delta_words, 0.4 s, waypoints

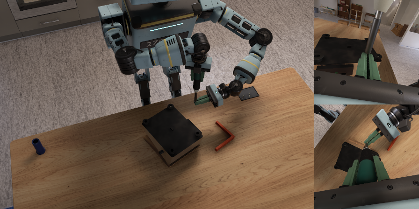R 158 1162 1066, 1 100 0, 98 -1 -22, 33. L 167 1342 1069, -94 15 -30, -30 0 95, 3. Base. Camera 2300, -2 79 62, 100 2 0

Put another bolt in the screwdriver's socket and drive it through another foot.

R right 1 down 5 away 1 tipaway 0 close 33 L up 3 tipleft 1 close 3
